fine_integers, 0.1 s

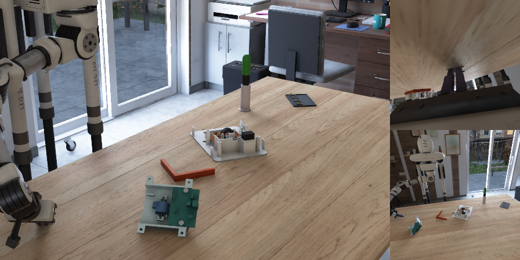R 495 -378 20, -40 58 -71, -82 -57 0, 6. Base. Camera 1574 -1134 779, -57 73 -37, 79 61 0
49462,-37827,2009,-23165,12061,9606,599,0,0,0

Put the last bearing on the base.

49481,-37866,2017,-23169,12062,9601,33,-7,2,0
